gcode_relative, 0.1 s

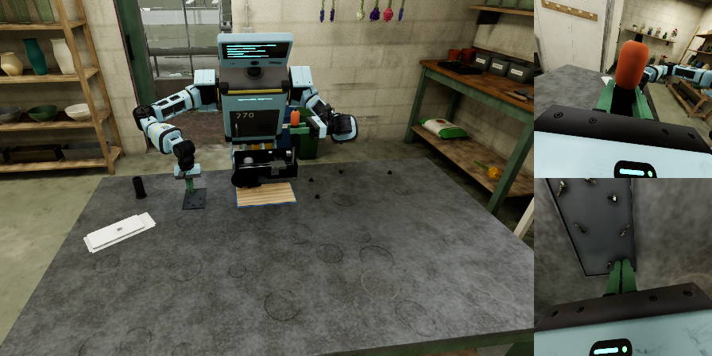R 485 -330 775, 0 0 -100, 10 -100 0, 2. L 603 108 1105, 9 -100 0, -100 -9 0, 29. Base. Camera 1697 -108 1593, -84 9 -54, 11 99 0

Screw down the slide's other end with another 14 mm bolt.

T1 G91 G1 X0.0 Y0.0 Z0.0 A0.0 B0.0 C0.0 S0.0
T2 G91 G1 X0.8 Y-0.1 Z-0.3 A0.0 B0.0 C0.0 S0.2
